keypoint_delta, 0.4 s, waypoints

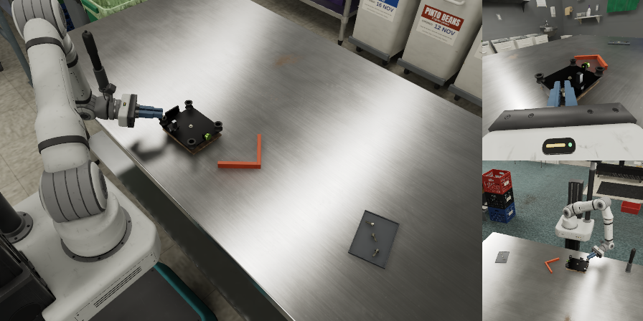R -273 847 943, 98 19 7, 7 -1 -100, 8. Base. Camera 923, -1 75 66, 100 1 0

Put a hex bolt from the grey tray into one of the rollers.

R500500501501501490499501506 B500500500
